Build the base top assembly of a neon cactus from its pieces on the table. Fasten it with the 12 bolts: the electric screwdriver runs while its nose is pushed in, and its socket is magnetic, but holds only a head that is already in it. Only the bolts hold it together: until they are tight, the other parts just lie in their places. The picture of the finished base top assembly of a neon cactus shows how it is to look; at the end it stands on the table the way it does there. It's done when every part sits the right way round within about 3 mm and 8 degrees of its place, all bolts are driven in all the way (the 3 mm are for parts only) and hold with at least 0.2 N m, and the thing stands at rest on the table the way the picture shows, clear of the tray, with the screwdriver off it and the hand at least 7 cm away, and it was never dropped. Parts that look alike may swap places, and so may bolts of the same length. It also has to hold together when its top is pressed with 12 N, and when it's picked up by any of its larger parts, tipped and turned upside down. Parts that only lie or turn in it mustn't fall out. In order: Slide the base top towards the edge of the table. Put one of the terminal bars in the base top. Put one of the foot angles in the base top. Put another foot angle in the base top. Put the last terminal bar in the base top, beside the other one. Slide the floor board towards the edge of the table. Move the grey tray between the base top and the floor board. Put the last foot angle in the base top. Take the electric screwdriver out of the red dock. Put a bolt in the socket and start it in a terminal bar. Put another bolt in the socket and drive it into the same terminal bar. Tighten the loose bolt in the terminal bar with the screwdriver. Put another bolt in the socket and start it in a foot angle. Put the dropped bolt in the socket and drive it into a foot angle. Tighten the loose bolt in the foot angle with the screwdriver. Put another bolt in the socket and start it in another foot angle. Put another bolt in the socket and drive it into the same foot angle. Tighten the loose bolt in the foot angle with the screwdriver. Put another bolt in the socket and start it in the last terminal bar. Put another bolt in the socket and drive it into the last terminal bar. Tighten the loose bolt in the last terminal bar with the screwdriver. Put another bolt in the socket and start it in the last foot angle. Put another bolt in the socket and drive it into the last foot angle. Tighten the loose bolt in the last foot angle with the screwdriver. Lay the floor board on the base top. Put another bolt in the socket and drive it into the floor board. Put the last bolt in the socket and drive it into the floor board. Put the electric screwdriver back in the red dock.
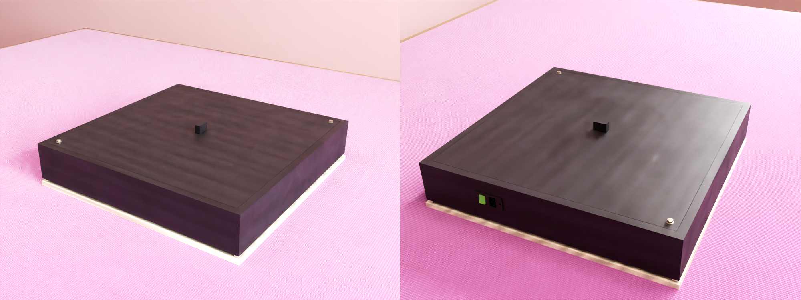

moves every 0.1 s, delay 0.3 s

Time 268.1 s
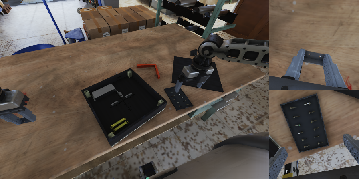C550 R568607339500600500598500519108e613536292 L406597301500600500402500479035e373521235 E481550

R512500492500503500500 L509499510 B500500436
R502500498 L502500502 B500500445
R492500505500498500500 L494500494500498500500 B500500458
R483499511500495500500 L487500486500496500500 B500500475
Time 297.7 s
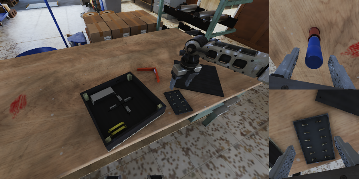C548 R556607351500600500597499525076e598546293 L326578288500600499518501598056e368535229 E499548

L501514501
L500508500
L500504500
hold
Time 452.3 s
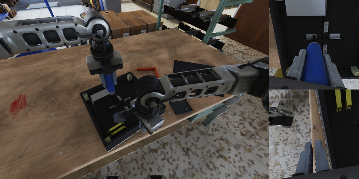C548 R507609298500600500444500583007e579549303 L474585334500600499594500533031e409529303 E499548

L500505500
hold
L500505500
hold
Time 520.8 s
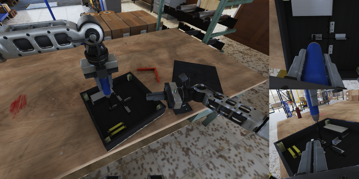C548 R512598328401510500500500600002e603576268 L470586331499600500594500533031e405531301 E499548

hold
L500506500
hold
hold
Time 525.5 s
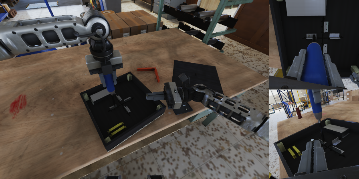C548 R512599328401510500500500600002e603576268 L474584334500600500594500533031e409530302 E499548

L500507500
hold
hold
hold
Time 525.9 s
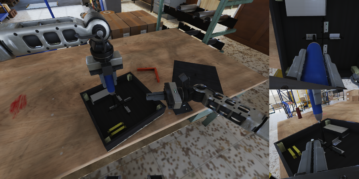C548 R512599328401510500500500600002e603576268 L474585334500600500594500533031e409531303 E499548

hold
L499504500e499508499
L499505500
L500506500
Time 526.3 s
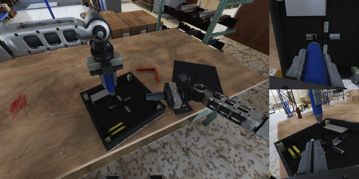C548 R512599328401510500500500600002e603576268 L474586334500600500594500533031e409531303 E499548

hold
R500500500
L499505500
hold
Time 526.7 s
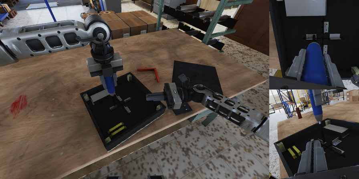C548 R512599328401510500500500600002e603577268 L474587334499600500594500533031e409534303 E499548

hold
L500505500
L500506500
hold
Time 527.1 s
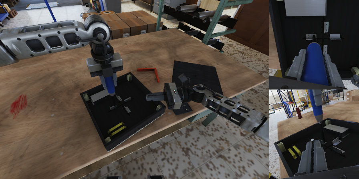C548 R512599328401510500500500600002e603577268 L474587334500600500594500533031e409534303 E499548

hold
hold
hold
hold
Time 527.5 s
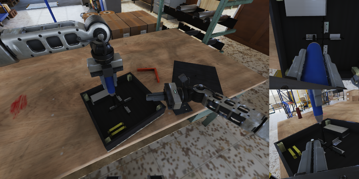C548 R512599328401510500500500600002e603577268 L474587334500600500594500533031e409534303 E499548

L500506500
hold
hold
hold
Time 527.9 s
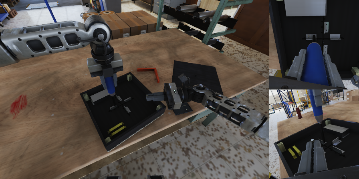C548 R512599328401510500500500600002e603577268 L474587334500600500594500533031e409534303 E499548

hold
hold
hold
hold
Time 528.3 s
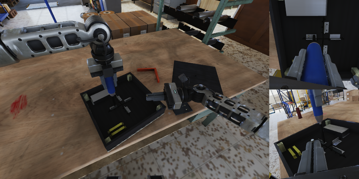C548 R512599328401510500500500600002e603577268 L474587334500600500594500534031e409534303 E499548

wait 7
L499504500
L499501500
L500492500
L501482499
L501468499
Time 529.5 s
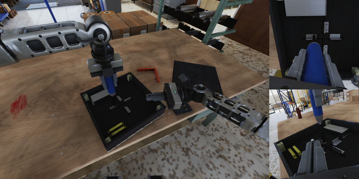C548 R512599328401510500500500600002e603577268 L474587334500600500594500533031e409534303 E499548

L501457500
L500453501
L498453501
L503457500
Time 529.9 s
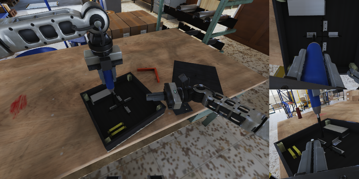C548 R512599328401510500500500600002e603577268 L474573334500600500594500533031e410528303 E499548

L511464499e512473500
Re502499502 L524476497e520474503
L536488496
L544496495
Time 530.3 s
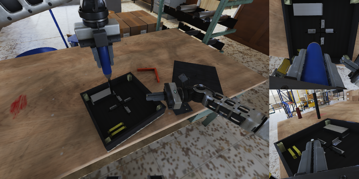C548 R512599328401510500500500600002e603576268 L476557334500600500594500533031e413518303 E499548

L547500494
L547499493
L545499493
L536499494
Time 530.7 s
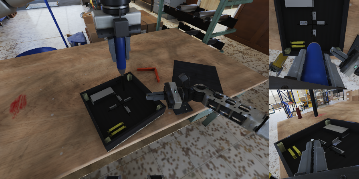C548 R512598328401510500500500600002e604576268 L496554331499600500594501533031e427513306 E499548

L525499495
L513499498500500499500
L505499499
L501500500
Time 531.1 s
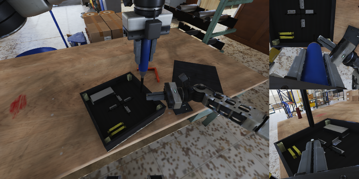C548 R512598328401510500500500600002e603576268 L509554328499600500594501533031e441512308 E499548

hold
hold
hold
hold
hold
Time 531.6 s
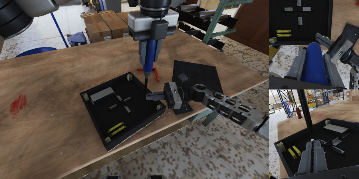C548 R512598328401510500500500600002e604576268 L510554328500600500594500533031e442512308 E499548

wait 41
L501500500
L502502499
L504504499
L505506500
L505506500
L503506500
L501505500
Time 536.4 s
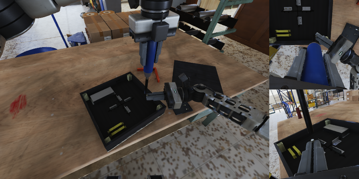C548 R512598328401510500500500600002e604576268 L511555328500600500594500533031e443513308 E499548

L500505500
L500505500
L500506500
L500506500
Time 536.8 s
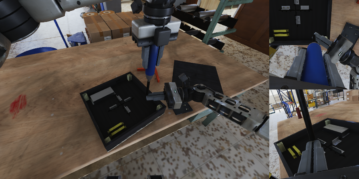C548 R512599328401511500500500600002e604576268 L512558328500600500594500533031e444514308 E499548

L500505500
hold
L500501500
L500500500
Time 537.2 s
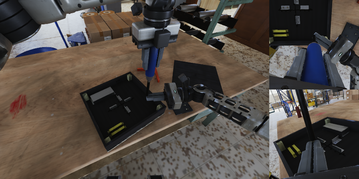C548 R512599328401511500500500600002e604575268 L512559328500600500594500533031e444515308 E499548

L500499500
L500499500
hold
hold
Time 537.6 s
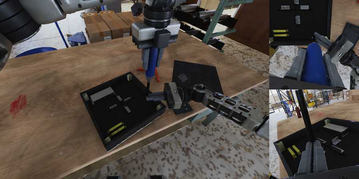C548 R512599328401511500500500600002e604575268 L512559328500600500594500534031e444515308 E499548

hold
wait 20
R500499500500500501515
R500499500500500501508
hold
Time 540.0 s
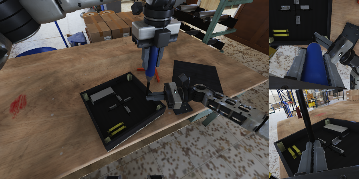C548 R512599328401511500500500600002e604576268 L512558328500600500594500533031e444515308 E499548

hold
R501501499 L500497500
R504500500 L500493500
R510501501500500498500 L496488502
R518503503501500493500 L487486506
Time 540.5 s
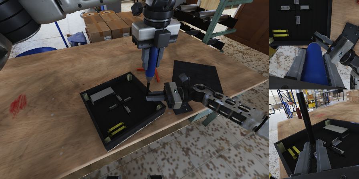C548 R512598328400510500500500600010e603576268 L512559328500600500594500533031e444515308 E499548

R523505507502499488500 L477488511
R526509512504498480500 L467492516e475496497
R528512516505498474500 L461496519
R530513517505498470500 L457497520
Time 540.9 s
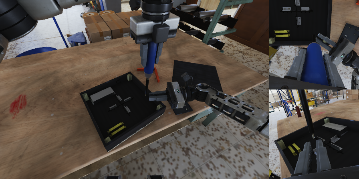C548 R519599329402519500500499600010e607572268 L507554331500600500594500533031e440513308 E499548

R531513517505498469500 L457499519
R532513518505497469500 L460504517
R533513518504497469500 L468510514
R533511518504496469500 L481518510
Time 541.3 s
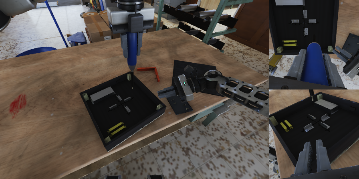C548 R530604335415552499495494600010e610560274 L492553338500600500594500533031e427513306 E499548

R534510518503496470500 L492524505
R534509518503496470500 L497529502
R535509517503495469500 L499530501
R533509516502495471500e484486520 L499531500
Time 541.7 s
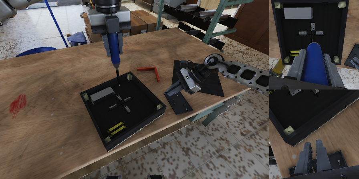C548 R546609344451587500486492599010e608552282 L481560344500600500594500533031e421517306 E499548

R530512515501496475500 L500528499
R524520511501497482500 L500521499
R515526506501498489500 L501512500
R507524503500499495500 L500504500
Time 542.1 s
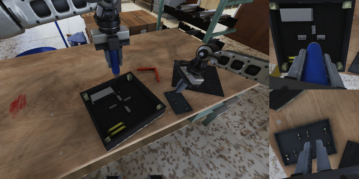C548 R558613350486599500478497598010e602548289 L480572344500600500594500533031e419524306 E499548

R501517501 L500500500
R499509500
hold
R500500500
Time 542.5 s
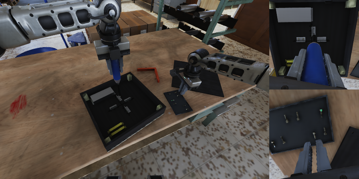C548 R564623352500600499475501597010e598551292 L480578344500600500594500533031e419526306 E499548

hold
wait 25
R500501500500501500500 L500501500
R500504500501502500500 L500503500
R499506500501502500500 L500506500
